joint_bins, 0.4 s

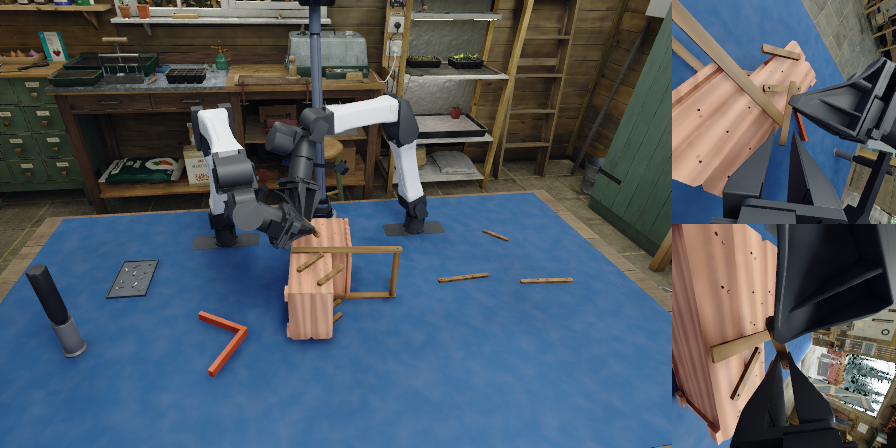R joints 15 10 90 59 33 15, 346 -70 222, -3 87 -50, -19 49 85, 11. L joints 74 17 76 61 123 -82, 301 -73 227, 62 -21 -76, 35 -79 50, 22. Camera 1113 -134 744, -82 14 -55, 15 99 2

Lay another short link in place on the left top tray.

123 126 126 136 130 122 27 135 127 117 141 128 131 92
